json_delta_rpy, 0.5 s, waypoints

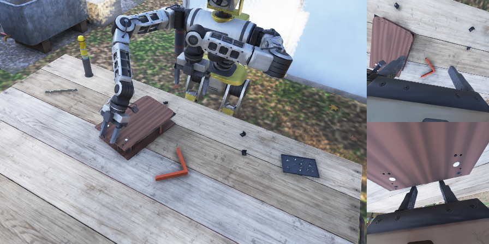R 646 -210 86, 52 -11 -85, 22 98 1, 56. L 403 32 286, 0 0 -100, 0 100 0, 110. Base. Camera 1190 372 921, -65 -30 -70, -46 88 6

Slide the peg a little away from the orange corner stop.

{"right": {"position": {"x": -20.6, "y": 5.8, "z": -6.7}, "rotation": {"roll": 0.1, "pitch": 1.9, "yaw": 0.2}, "grip": 0.51}, "left": {"position": {"x": -0.5, "y": 0.2, "z": 0.3}}, "base": {"forward": -0.1, "left": 0.0, "turn_left": 0.0}}
